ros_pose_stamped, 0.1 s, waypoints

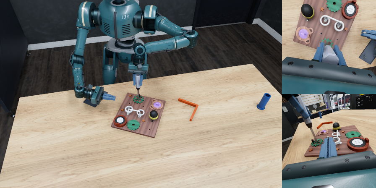R 518 51 98, 0 100 -10, 100 0 0, 2. L 441 189 165, 34 0 -94, 0 -100 0, 28. Base. Camera 1373 361 1044, -69 -11 -72, -15 99 -1
right_pose: {position: {x: 0.5184, y: 0.0510, z: 0.0977}, orientation: {x: -0.524, y: -0.525, z: -0.475, w: 0.474}}
right_gripper: {position: 0.0018}
left_pose: {position: {x: 0.4410, y: 0.1886, z: 0.1648}, orientation: {x: -0.985, y: 0.000, z: -0.172, w: 0.001}}
left_gripper: {position: 0.0277}
base: {forward: 0.0000, left: 0.0000, turn_left: 0.000}

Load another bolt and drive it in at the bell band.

right_pose: {position: {x: 0.5189, y: 0.0511, z: 0.0973}, orientation: {x: -0.525, y: -0.526, z: -0.473, w: 0.473}}
right_gripper: {position: 0.0000}
left_pose: {position: {x: 0.4410, y: 0.1881, z: 0.1616}, orientation: {x: -0.985, y: 0.001, z: -0.171, w: 0.002}}
left_gripper: {position: 0.0003}
base: {forward: 0.0001, left: -0.0003, turn_left: 0.000}
